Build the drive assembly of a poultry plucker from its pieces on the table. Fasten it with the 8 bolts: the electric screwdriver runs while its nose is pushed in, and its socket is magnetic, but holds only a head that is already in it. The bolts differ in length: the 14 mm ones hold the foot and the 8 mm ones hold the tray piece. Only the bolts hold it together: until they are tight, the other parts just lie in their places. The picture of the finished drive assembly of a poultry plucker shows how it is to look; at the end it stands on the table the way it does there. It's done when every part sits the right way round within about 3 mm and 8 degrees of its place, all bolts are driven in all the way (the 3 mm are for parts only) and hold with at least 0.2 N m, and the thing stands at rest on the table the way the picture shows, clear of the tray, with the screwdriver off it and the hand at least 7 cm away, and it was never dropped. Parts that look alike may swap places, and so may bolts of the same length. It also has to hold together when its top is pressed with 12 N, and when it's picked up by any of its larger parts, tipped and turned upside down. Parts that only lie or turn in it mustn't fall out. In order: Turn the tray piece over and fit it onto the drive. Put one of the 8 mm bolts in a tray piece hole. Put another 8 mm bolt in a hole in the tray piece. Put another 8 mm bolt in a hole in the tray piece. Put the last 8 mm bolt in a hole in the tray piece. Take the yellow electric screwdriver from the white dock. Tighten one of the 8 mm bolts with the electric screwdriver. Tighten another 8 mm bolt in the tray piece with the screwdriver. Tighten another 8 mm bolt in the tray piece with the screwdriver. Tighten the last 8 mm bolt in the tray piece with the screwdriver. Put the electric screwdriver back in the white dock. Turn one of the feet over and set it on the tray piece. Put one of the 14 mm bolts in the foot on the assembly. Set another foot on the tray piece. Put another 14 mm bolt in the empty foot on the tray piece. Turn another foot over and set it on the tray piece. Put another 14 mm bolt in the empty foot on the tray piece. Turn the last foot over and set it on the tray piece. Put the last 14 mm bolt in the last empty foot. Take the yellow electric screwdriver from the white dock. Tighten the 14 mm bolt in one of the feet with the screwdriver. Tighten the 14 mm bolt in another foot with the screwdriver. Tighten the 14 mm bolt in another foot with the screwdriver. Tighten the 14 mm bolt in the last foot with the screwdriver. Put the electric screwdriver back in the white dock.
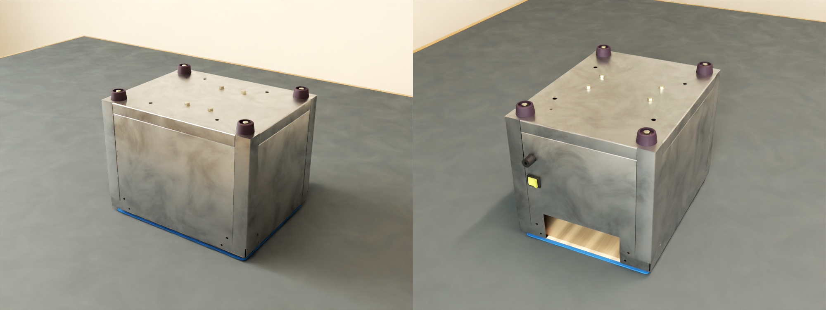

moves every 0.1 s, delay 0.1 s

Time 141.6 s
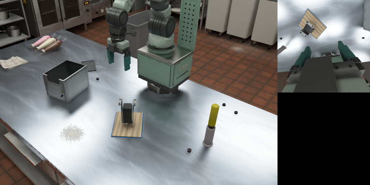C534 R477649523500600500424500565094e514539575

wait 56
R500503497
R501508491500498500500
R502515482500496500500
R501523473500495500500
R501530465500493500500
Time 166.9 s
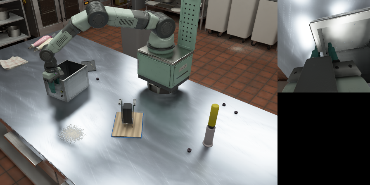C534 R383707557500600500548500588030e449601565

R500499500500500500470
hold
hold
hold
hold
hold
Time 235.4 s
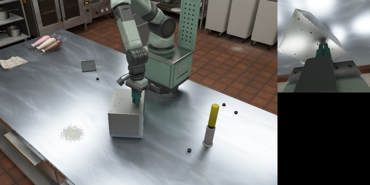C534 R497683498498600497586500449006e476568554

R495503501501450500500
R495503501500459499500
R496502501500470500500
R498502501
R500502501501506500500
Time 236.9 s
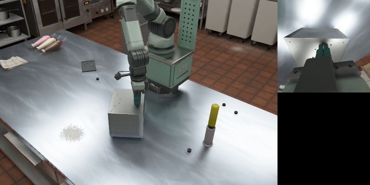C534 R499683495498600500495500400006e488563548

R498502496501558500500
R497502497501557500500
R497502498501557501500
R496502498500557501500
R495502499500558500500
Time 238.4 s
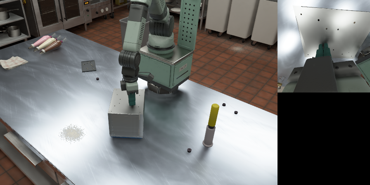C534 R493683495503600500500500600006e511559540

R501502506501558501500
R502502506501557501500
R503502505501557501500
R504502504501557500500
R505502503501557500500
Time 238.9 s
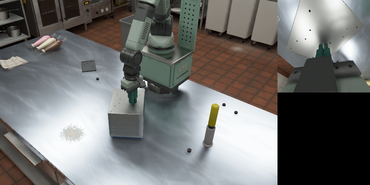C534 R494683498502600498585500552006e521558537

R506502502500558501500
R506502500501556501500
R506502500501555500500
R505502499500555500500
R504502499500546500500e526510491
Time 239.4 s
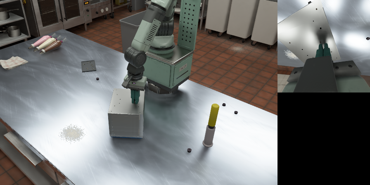C534 R497683498499600497589500454006e535561534

R503502500501534500500e528514489
R502502500501522500500e525513491
R501500501
R500499501e510506497
hold
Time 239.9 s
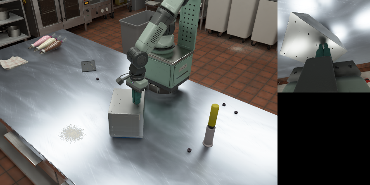C534 R498683498498600498569499427006e544565531

R500498501
Re505502499
hold
hold
hold
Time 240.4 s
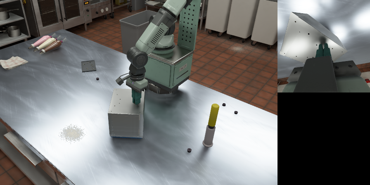C534 R498683498498600498569500427006e546566530

hold
R500496501
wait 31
R500496501500501500515
R500496501500501500505
hold
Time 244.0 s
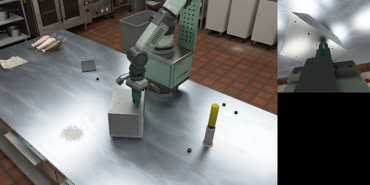C534 R498683498498600498569500427006e547566530

hold
R501498499
R500492499
R499483499
R491475503501499500500
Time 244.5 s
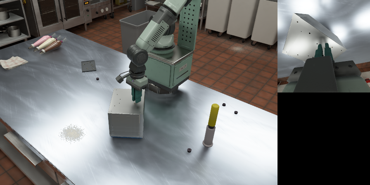C534 R498680498498600498568500427011e547565532

R482471509501497499500
R470478516501495498500
R460488522502493498500
R456498525503492498500
R457505525503492498500
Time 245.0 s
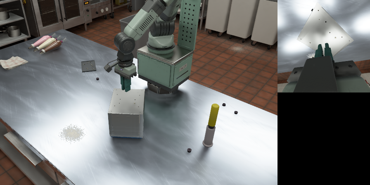C534 R483669505501600500574500433011e540559536

R458508526503492498500
R457508528502491498500
R455508529502491498500
R457508528503492499500
R458508529503492499500
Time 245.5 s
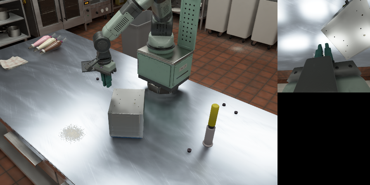C534 R457674521504600507585500447011e516563533

R461509528503491499500
R460510530503491498500
R459511530503492498500
R460509530503492499500
R461508531503491499500
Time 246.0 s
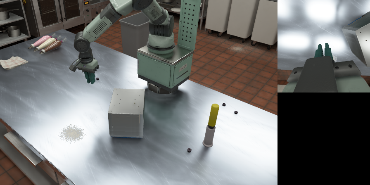C534 R438678535506599512591500460011e500569533

R465509535503491499500
R468510538503491499500
R470510543504490500500
R473510545504490500500
R476510547503491500500
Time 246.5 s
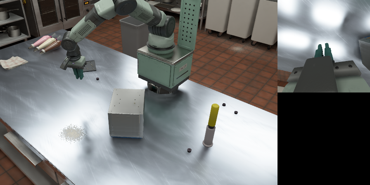C534 R420683555505598520597500477011e483576538

R479511546503491500500
R481512546504490500500
R484512546504491500500
R487512548504491500500
R489513548503491500500
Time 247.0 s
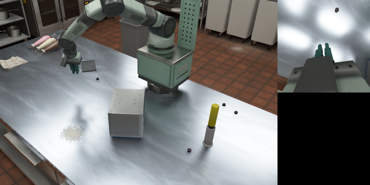C534 R408690583501596527600500495011e468582549

R493513548503492500500
R496512550504492500500
R497512552504491500500
R499513552503492500500
R501513552503492501500
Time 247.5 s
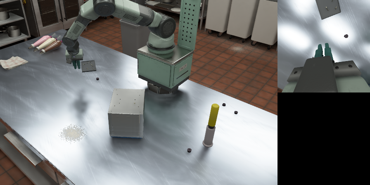C534 R405697607497595532600500510011e460584558

R501512552503492501500
R502512551503492501500
R502512551503492501500
R502511550503492501500
R501510549503492501500
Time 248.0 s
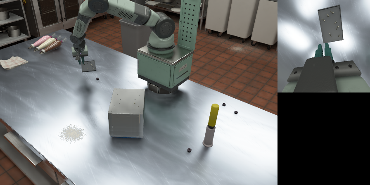C534 R406704638490592537597500526011e450587581

R501510546503493501500
R502510548503493501504
R502511546503493501500
R502511539502493501500
R501511527501495501497
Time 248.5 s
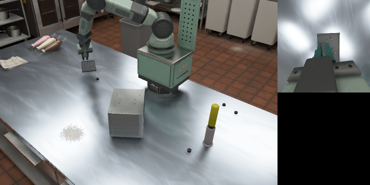C534 R407710662484590540592500538015e447590602

R500511515
R500508506
R500502502501500500507
hold
R500500499
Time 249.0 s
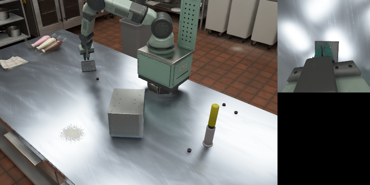C534 R406713666482590540592500540012e446593606

hold
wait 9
R500502500
R500505500
R500506500
R500506501500501500500
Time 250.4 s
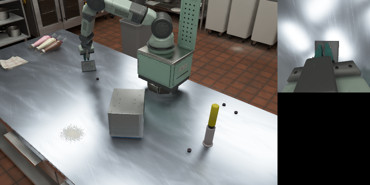C534 R407714666482590540592500540012e446594606

R499506501
R499506500
R500506500
R501506500
R501505500
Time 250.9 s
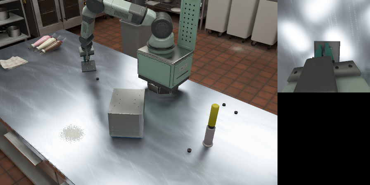C534 R407717666483590541592500539012e445597606

R500504499
R500503500
R500503500
R500502500
R500500500
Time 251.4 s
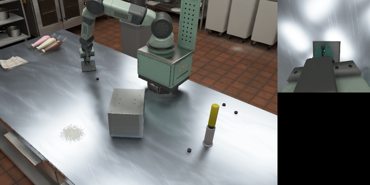C534 R407719666483590541592500539012e444598606

hold
R500500500
hold
hold
hold
hold
R500500499500500500488
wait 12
R500497500
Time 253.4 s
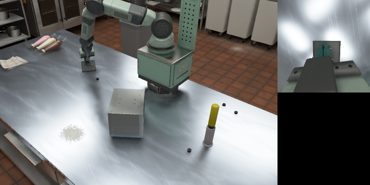C534 R407719666483590541592500539006e444598606

R499488500499500500500
R499477501497500499500
R500466502494500498500
R500458501491500496500
R500452500487500494500
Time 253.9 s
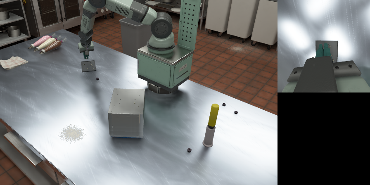C534 R407705666485593533592500539006e450586611

R500449497485500493500
R499446495485498494500
R497448488486494494500
R496455477488488494500
R496464466491483495500
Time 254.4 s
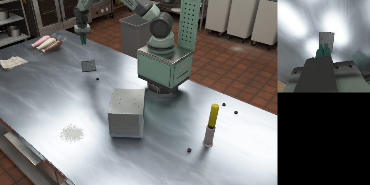C534 R406678660495600508588500548006e462570619

R496475459495478497500
R495484454498475498500
R495493452500475500500
R496498451501475501500
R497500449502474502500
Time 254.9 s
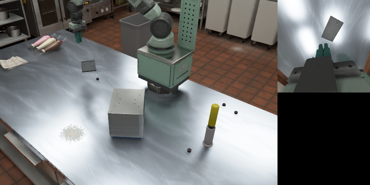C534 R404671639495600503563500578006e466563613

R497500449502474503500
R497500449501475503500
R498500449500475503500
R497500451500474503500
R497500450500473503500
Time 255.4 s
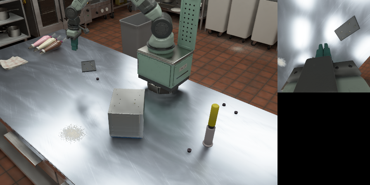C534 R403671611489599502520501598006e470558603

R500500452500474503500
R503500453500474503500
R505499450499473503500
R509499450499472503500
R511499451498471503500
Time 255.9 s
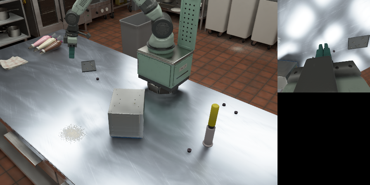C534 R404670585484599495470500595006e472556597

R513500453498471503500
R516501453498471503500
R520501453497471503500
R522501455497471502500
R525501457497470502500
